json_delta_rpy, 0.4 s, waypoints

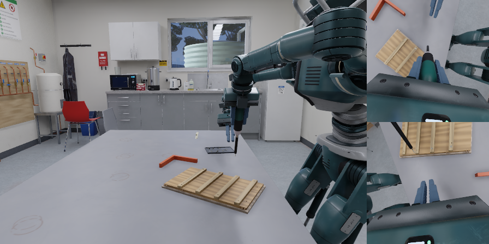R 391 -93 125, 3 58 -81, 96 -24 -14, 8. L 390 98 245, -1 -39 -92, -100 1 1, 30. Base. Camera 529 948 404, 7 -98 -19, -100 -7 -1

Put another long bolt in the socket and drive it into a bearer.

{"right": {"position": {"x": 8.4, "y": -30.2, "z": -8.0}, "rotation": {"roll": -5.0, "pitch": 16.1, "yaw": -29.9}, "grip": 0.08}, "left": {"position": {"x": -0.9, "y": -2.7, "z": -9.1}, "rotation": {"roll": 19.4, "pitch": -0.5, "yaw": -0.1}, "grip": 0.00}, "base": {"forward": 0.0, "left": 0.1, "turn_left": 0.0}}
